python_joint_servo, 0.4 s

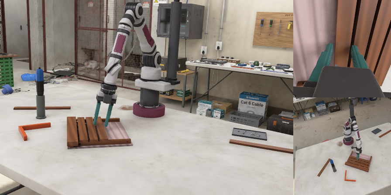R joints -5 35 120 -31 22 -25, 378 0 41, 15 -13 -98, 73 -66 20, 37. Camera 1323 849 468, -81 -53 -24, -56 83 5
arm.servo_j([-0.088, 0.609, 2.089, -0.542, 0.390, -0.430])
arm.gripper.move(0.037)

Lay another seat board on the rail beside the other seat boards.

arm.servo_j([-0.082, 0.610, 2.079, -0.533, 0.397, -0.449])
